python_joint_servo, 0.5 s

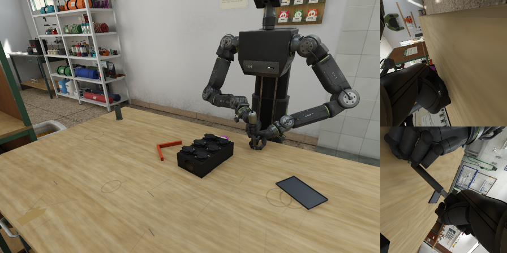R joints 23 13 -57 101 16 -38 -68, 489 110 111, 88 17 -44, -25 96 -13, 0, tips 29 54 86, 17 31 58, 5 26 62, -7 23 59, -18 23 58. L joints -2 43 -50 110 -19 -14 -21, 408 104 4, 85 1 -53, -2 100 -1, 0, tips 15 -33 90, 16 -44 92, 6 -38 53, -9 -36 47, -18 -35 43. Torso joints 750. Base. Camera 1338 426 577, -72 -55 -42, -59 81 -5
right.servo_j([0.408, 0.228, -0.996, 1.764, 0.283, -0.668, -1.182])
right.gripper.move(0.000)
right.move_thumb(0.029, 0.054, 0.086)
right.move_index(0.017, 0.031, 0.058)
right.move_middle(0.005, 0.026, 0.062)
right.move_ring(-0.007, 0.023, 0.059)
right.move_little(-0.018, 0.023, 0.058)
left.servo_j([-0.029, 0.758, -0.869, 1.917, -0.333, -0.240, -0.359])
left.gripper.move(0.000)
left.move_thumb(0.015, -0.033, 0.090)
left.move_index(0.016, -0.044, 0.092)
left.move_middle(0.006, -0.038, 0.053)
left.move_ring(-0.009, -0.036, 0.047)
left.move_little(-0.018, -0.035, 0.043)
torso.move(0.750)
base.move(0.000, 0.000, 0.000)

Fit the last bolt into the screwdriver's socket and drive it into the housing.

right.servo_j([0.385, 0.224, -0.996, 1.775, 0.229, -0.652, -1.184])
right.move_thumb(0.029, 0.055, 0.085)
right.move_index(0.017, 0.037, 0.047)
right.move_middle(0.005, 0.039, 0.049)
right.move_ring(-0.009, 0.037, 0.044)
right.move_little(-0.019, 0.034, 0.036)
left.servo_j([-0.029, 0.757, -0.869, 1.916, -0.334, -0.239, -0.359])
left.move_thumb(0.016, -0.039, 0.087)
left.move_index(0.017, -0.038, 0.088)
left.move_middle(0.005, -0.038, 0.053)
